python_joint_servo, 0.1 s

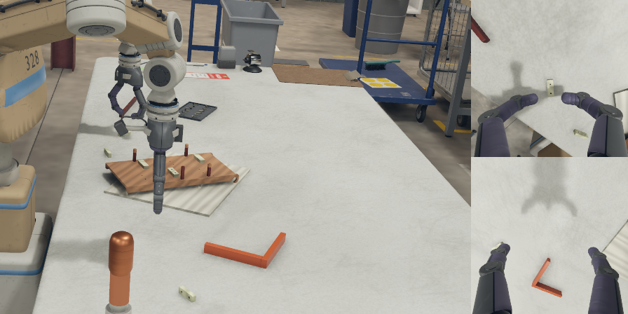R joints 123 37 -127 114 -65 15 72, 370 -290 132, 0 0 -100, 0 100 0, 126, tips 0 -74 146, 0 74 147. L joints 111 61 -129 124 -67 -4 -74, 300 377 50, 0 0 -100, 74 -68 0, 34, tips 0 26 130, 0 -25 131. Torso joints 447. Base. Camera 319 -1655 739, 13 92 -36, 99 -11 9
right.servo_j([2.144, 0.654, -2.212, 1.988, -1.136, 0.265, 1.256])
right.gripper.move(0.126)
right.move_thumb(0.000, -0.074, 0.146)
right.move_index(0.000, 0.074, 0.147)
left.servo_j([1.944, 1.056, -2.244, 2.156, -1.166, -0.065, -1.284])
left.gripper.move(0.034)
left.move_thumb(0.000, 0.026, 0.130)
left.move_index(0.000, -0.025, 0.131)
torso.move(0.447)
base.move(0.000, 0.000, 0.000)

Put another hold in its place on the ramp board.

right.servo_j([2.144, 0.653, -2.212, 1.989, -1.137, 0.264, 1.259])
left.servo_j([1.942, 1.057, -2.243, 2.159, -1.163, -0.068, -1.281])
left.move_thumb(0.000, 0.025, 0.130)
left.move_index(0.000, -0.024, 0.131)
